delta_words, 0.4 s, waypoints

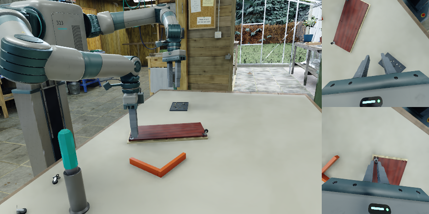R -119 358 808, 0 100 0, -3 0 100, 14. L 53 243 1116, -4 98 -21, -61 14 78, 44. Base. Camera 1156, -2 30 95, 100 5 0

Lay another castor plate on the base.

R up 13 away 1 tipaway 0 open 24 L right 0 B500500500
